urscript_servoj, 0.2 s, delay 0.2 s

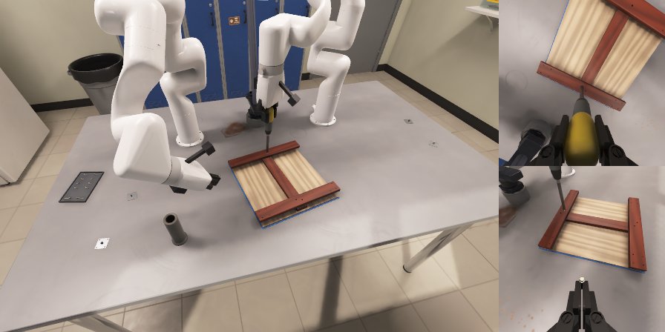R joints 21 15 -31 123 43 80 -148, 452 -253 128, -30 63 -72, 90 43 0, 2. L joints 45 -12 14 131 3 61 94, 269 -20 219, 0 0 -100, 61 -79 0, 34. Camera 940 -231 658, -69 14 -71, 22 98 -2
servoj([0.3681, 0.2643, -0.5423, 2.1407, 0.7433, 1.3923, -2.5798]) # right
rq_move(250) # right
servoj([0.7767, -0.2021, 0.2414, 2.2783, 0.0584, 1.0626, 1.6451]) # left
rq_move(157) # left

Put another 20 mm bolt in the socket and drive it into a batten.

rq_move(255) # right
servoj([0.7761, -0.2004, 0.2413, 2.3012, 0.0580, 1.0373, 1.6436]) # left
rq_move(255) # left
